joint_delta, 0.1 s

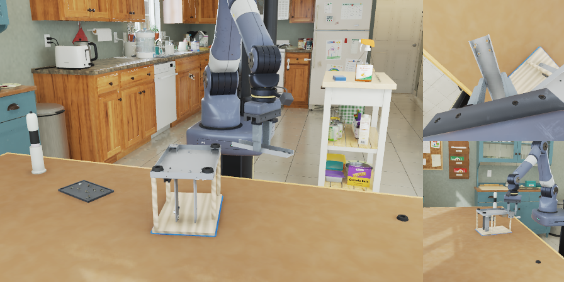R joints -31 33 93 0 54 -38, 430 222 183, 0 0 -100, 93 -36 0, 35. Torso joints 512. Base. Camera 1422 394 484, -92 -29 -28, -30 95 0

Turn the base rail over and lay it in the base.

R560468510502528602465 B500500500
